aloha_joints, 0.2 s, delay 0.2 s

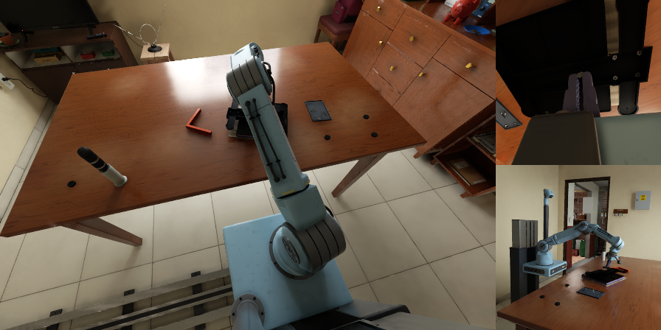R joints -13 60 -33 62 -4 105 150, 656 -4 95, -34 9 -94, 36 93 -4, 6. Torso joints 445. Base. Camera 7 168 659, 52 -13 -84, -24 -97 0
[-0.224, 1.041, -0.581, 1.081, -0.065, 1.838, 2.610, 0.08, 0.445, 0.000, 0.000, 0.000]

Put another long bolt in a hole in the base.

[-0.137, 1.177, -0.514, 0.856, -0.244, 2.158, 2.490, 0.00, 0.445, 0.000, 0.000, 0.000]
